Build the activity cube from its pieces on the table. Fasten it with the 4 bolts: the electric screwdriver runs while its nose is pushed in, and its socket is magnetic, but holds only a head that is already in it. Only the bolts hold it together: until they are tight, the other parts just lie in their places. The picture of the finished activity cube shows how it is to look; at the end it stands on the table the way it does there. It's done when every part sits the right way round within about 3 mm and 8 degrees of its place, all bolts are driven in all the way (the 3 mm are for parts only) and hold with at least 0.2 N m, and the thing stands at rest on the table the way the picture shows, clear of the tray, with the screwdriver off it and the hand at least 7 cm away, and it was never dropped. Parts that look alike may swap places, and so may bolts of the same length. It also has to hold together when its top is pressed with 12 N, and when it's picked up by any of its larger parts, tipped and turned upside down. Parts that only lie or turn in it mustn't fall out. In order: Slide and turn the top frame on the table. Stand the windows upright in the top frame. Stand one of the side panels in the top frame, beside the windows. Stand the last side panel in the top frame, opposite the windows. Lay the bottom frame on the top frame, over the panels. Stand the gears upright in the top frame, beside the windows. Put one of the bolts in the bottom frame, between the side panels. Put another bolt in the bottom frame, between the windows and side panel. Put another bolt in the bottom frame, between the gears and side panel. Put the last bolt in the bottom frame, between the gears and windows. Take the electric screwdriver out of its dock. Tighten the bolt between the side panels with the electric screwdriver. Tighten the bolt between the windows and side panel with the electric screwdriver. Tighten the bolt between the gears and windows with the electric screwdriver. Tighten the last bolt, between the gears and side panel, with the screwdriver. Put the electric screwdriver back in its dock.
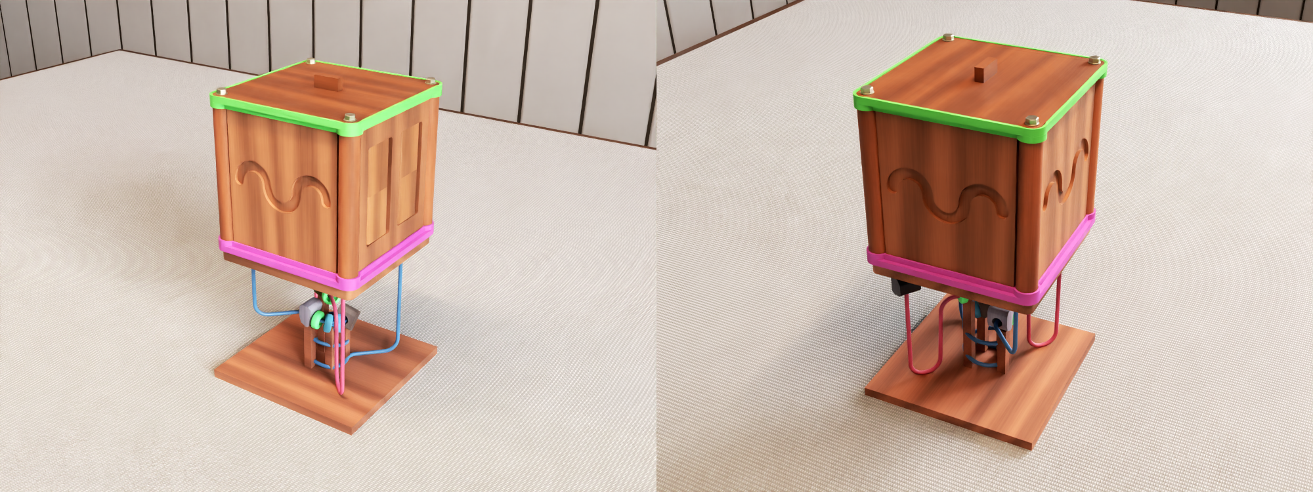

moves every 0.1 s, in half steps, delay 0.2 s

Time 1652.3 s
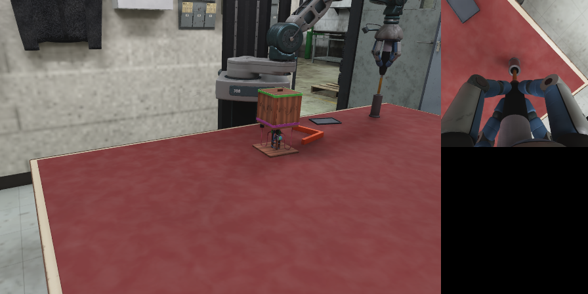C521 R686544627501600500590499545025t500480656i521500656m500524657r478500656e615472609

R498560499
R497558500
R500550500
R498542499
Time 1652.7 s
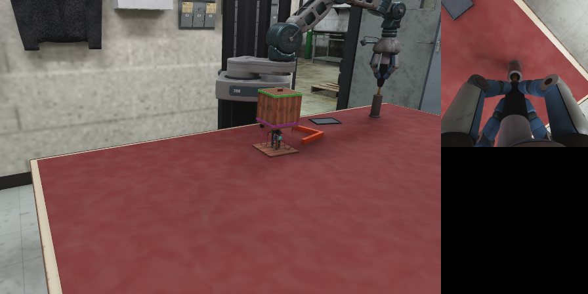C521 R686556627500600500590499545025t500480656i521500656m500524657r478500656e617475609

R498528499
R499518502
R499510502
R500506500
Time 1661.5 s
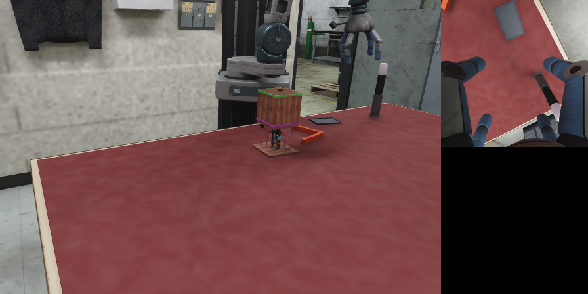C521 R644533596521598504579481559129t500426658i574500657m500574658r426500658e561452581

R416500436501492491500
R417498437501492491500
R417500437500492490500
R417500437500492490500
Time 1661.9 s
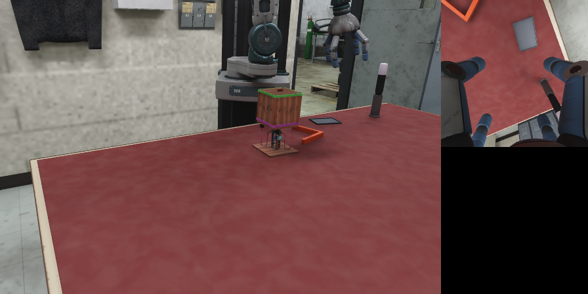C521 R626533582528596507572474564130t500426658i574500657m500574658r426500658e537452576

R417500437500492490500
R416500436500490490500
R417500437500490490500
R417500437500492490500
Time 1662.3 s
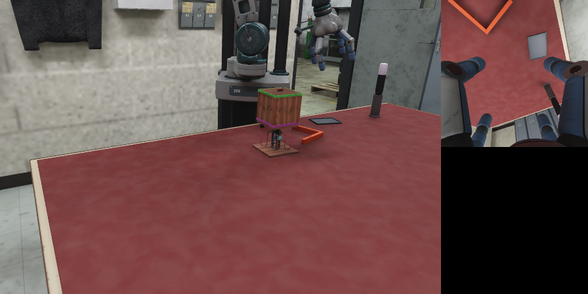C521 R608533569536593509566468568130t500426658i574500657m500574658r426500658e517454579

R417500437500492490500
R416502438500492490500
R417502437501492488500
R418502435499492487500
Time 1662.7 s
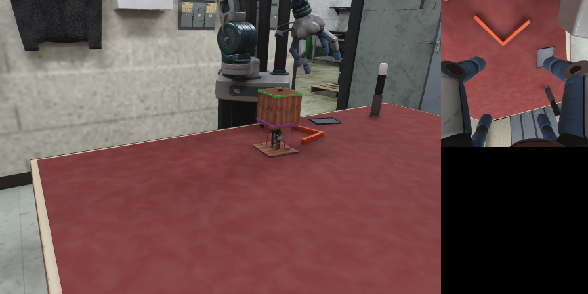C521 R590533555543590511558464573130t500426658i574500657m500574658r426500658e508454588

R418502435498492489500
R417500437498494489500
R417500437498494489500
R416502436498492489500
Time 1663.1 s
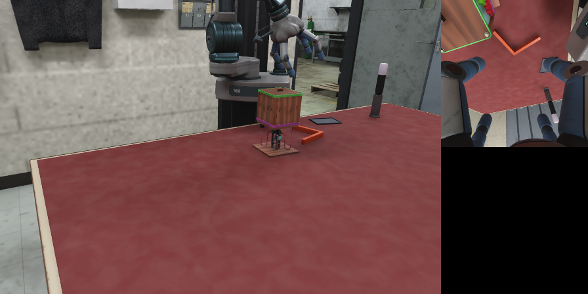C521 R574533544550586513550460576130t500426658i574500657m500574658r426500658e507452587

R417502437498492489500
R419504438498494489500
R425510443498494489500
R437526451499494492500
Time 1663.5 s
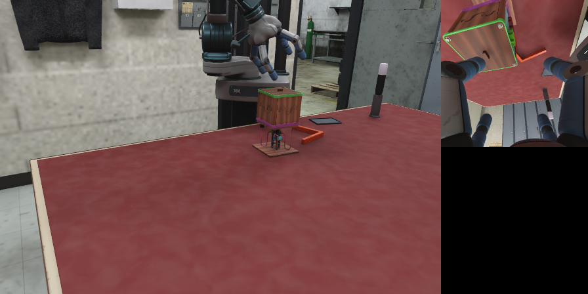C521 R554533529557581514541457580130t500426658i574500657m500574658r426500658e503452576

R454544465499496494500
R477562481
R490564493
R497548498
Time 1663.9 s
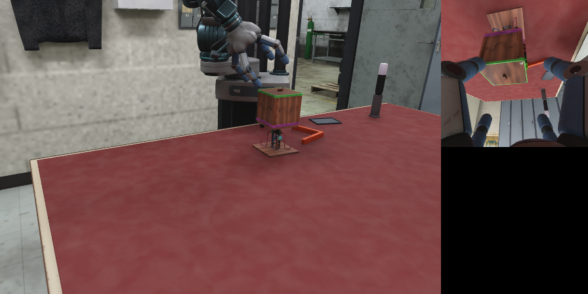C521 R540538518562577516534455582130t500426658i574500657m500574658r426500658e495456563

R500528500
R500512500
hold
R500500500
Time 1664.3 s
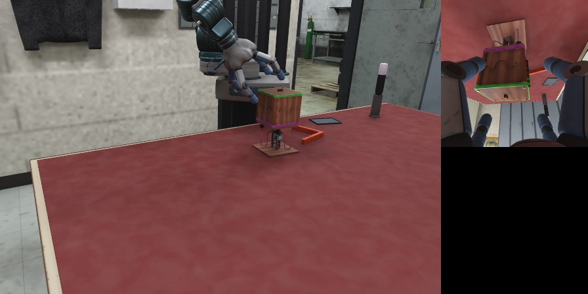C521 R539548517562577516534455582130t500426658i574500657m500574658r426500658e494459558

hold
hold
hold
hold
hold
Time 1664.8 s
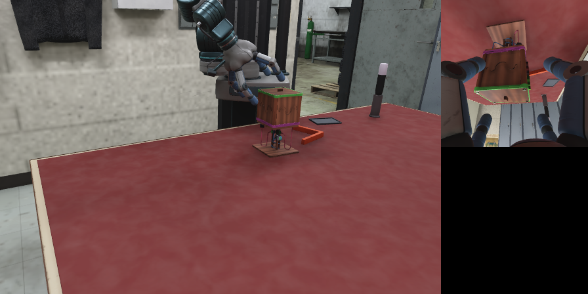C521 R539549517562577516535455582130t500426658i574500657m500574658r426500658e494458558

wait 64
R497498500
R492494497
R485486494
R475478490
R468474487
R460472484
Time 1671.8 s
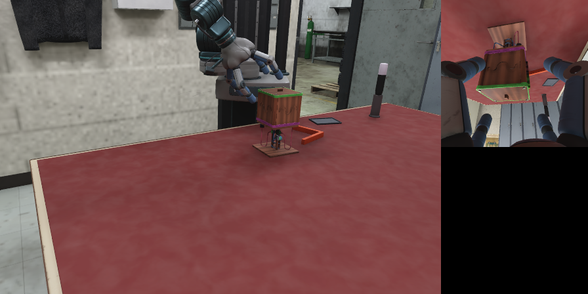C521 R537548517562577516535455582130t500426658i574500657m500574658r426500658e493458559

R454472482498500506500
R445476478495500514500
R434482476494500523500
R427488471494500530500
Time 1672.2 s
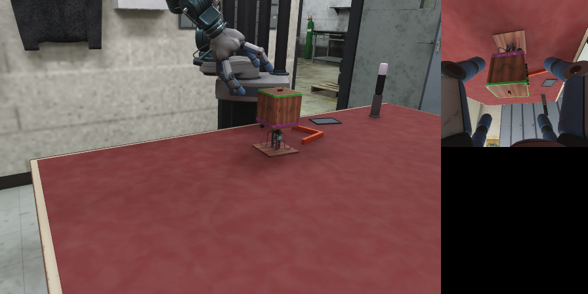C521 R527541513559579515537457583130t500426658i574500657m500574658r426500658e490459559

R426490470491500533500
R429490472490498532500
R442492479493498527500
R462496485496500519500
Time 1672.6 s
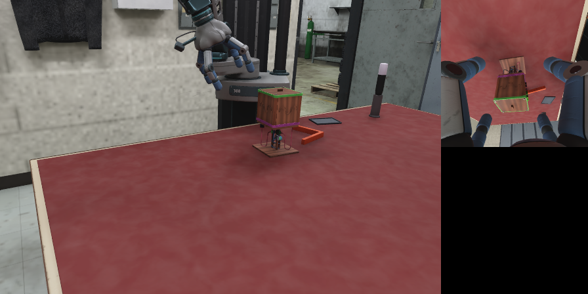C521 R513539508544589511543468584130t500426658i574500657m500574658r426500658e490458561

R480498491496500512500
R492498494
hold
hold
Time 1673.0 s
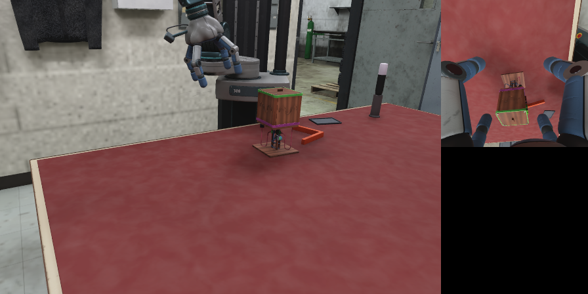C521 R503538504530595507547478586130t500426658i574500657m500574658r426500658e491457564

hold
hold
hold
hold
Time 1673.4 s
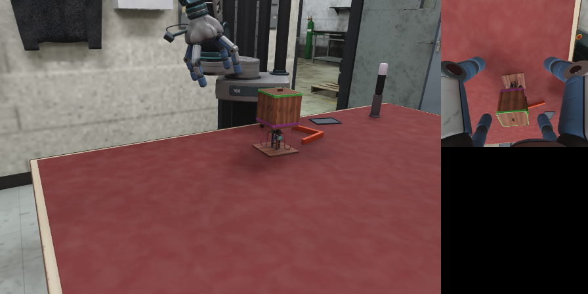C521 R503538504530595507547479586130t500426658i574500657m500574658r426500658e491457564

hold
hold
hold
hold
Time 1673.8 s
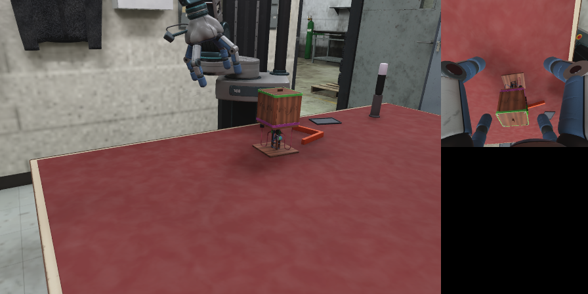C521 R503538504530595507547479586130t500426658i574500657m500574658r426500658e491457564

hold
hold
hold
hold
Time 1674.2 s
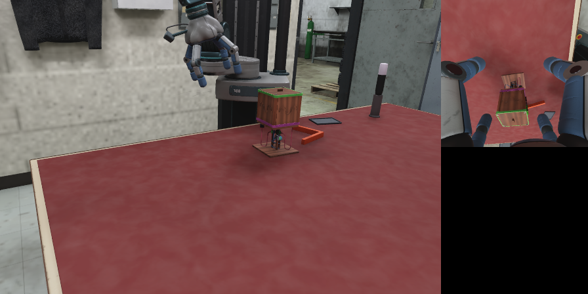C521 R503538504530595507547479586130t500426658i574500657m500574658r426500658e491457564

done
